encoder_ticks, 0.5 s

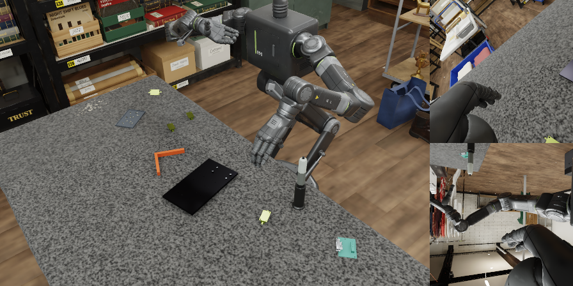R joints 79 43 -53 123 -48 30 6, 353 41 541, 28 81 52, -52 58 -63, 96, tips 15 -12 123, 21 106 124, 4 106 125, -13 107 122, -28 104 102. L joints 60 68 -28 89 69 -85 9, 509 480 315, -1 0 -100, -100 0 1, 96, tips 15 12 123, 21 -106 124, 4 -106 125, -13 -107 122, -28 -104 102. Torso joints 296. Base. Camera 1217 1222 1155, -45 -65 -61, -80 60 -5
2946,2541,1440,3449,1497,2392,2111,96,15,-12,123,21,106,124,4,106,125,-13,107,122,-28,104,102,2735,2817,1731,3057,2837,1084,2151,96,15,12,123,21,-106,124,4,-106,125,-13,-107,122,-28,-104,102,296,0,0,2048

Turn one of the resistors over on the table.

2992,2586,1374,3453,1519,2233,2304,96,15,-12,123,21,106,124,4,106,125,-13,107,122,-28,104,102,2735,2818,1731,3057,2837,1084,2151,96,15,12,123,21,-106,124,4,-106,125,-13,-107,122,-28,-104,102,296,0,0,2048
